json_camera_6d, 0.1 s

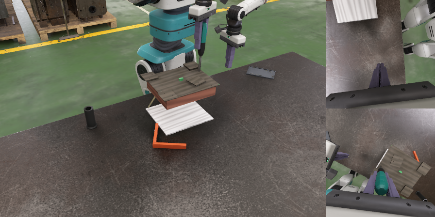R 154 -268 1197, 0 81 59, -64 45 -63, 27. L 326 -218 1429, 1 80 60, -48 -52 71, 2. Base. Camera 802, 0 -81 -59
{"right": {"position": [0.154, -0.268, 1.197], "rotation": [0.771, 0.375, -0.515, -0.637, 0.449, -0.627], "gripper": 0.027}, "left": {"position": [0.326, -0.218, 1.429], "rotation": [-0.877, 0.293, -0.381, -0.481, -0.520, 0.706], "gripper": 0.002}, "base": [0.000, 0.000, 0.000]}

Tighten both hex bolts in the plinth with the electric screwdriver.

{"right": {"position": [0.153, -0.264, 1.196], "rotation": [0.976, 0.129, -0.175, -0.217, 0.576, -0.788], "gripper": 0.017}, "left": {"position": [0.327, -0.217, 1.428], "rotation": [-0.877, 0.293, -0.381, -0.481, -0.521, 0.705], "gripper": 0.000}, "base": [0.000, 0.000, 0.000]}
